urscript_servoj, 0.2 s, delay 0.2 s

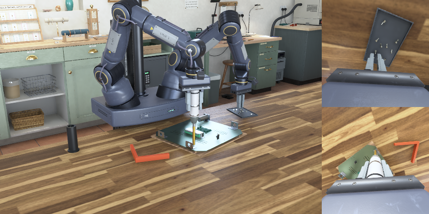R joints -25 41 -3 83 -18 65 50, 503 -47 190, 0 0 -100, -30 -95 0, 35. L joints 1 50 -79 122 68 44 65, 221 472 27, 0 -1 -100, 3 -100 1, 9. Torso joints 482. Base. Camera 1546 -836 614, -81 50 -31, 53 85 -2
servoj([-0.4421, 0.7168, -0.0487, 1.4488, -0.3162, 1.1353, 0.8660]) # right
rq_move(174) # right
servoj([0.0185, 0.8702, -1.3824, 2.1298, 1.1865, 0.7695, 1.1286]) # left
rq_move(234) # left
set_torso([0.482])
set_base([0.000, 0.000, 0.0000])

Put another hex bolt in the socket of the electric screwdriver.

servoj([-0.4353, 0.7182, -0.0510, 1.4522, -0.3180, 1.1274, 0.8610]) # right
rq_move(255) # right
servoj([0.0516, 0.8839, -1.3411, 2.1229, 1.2184, 0.7505, 1.1080]) # left
rq_move(233) # left
